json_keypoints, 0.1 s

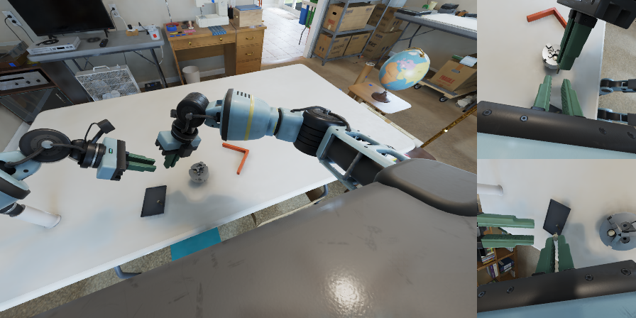R 519 81 164, -1 56 -83, 38 -76 -52, 7. L 523 134 175, 4 -70 -71, -100 -9 4, 18. Base. Head -20 53. Camera 167 -25 579, 56 -21 -80, -34 -94 0
{"right": {"points": [520.0, 12.9, 263.1, 513.3, 90.9, 171.1, 523.7, 70.4, 156.9]}, "left": {"points": [518.9, 217.8, 260.8, 504.3, 132.3, 175.8, 541.9, 135.6, 174.4]}, "base": [0.0, 0.0, 0.000], "head": [-0.349, 0.926]}

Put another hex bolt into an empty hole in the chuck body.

{"right": {"points": [521.1, 8.7, 262.2, 514.9, 76.0, 162.5, 524.1, 60.3, 153.4]}, "left": {"points": [514.9, 222.0, 264.0, 498.4, 138.1, 177.2, 538.0, 148.6, 169.6]}, "base": [0.0, -0.1, 0.000]}
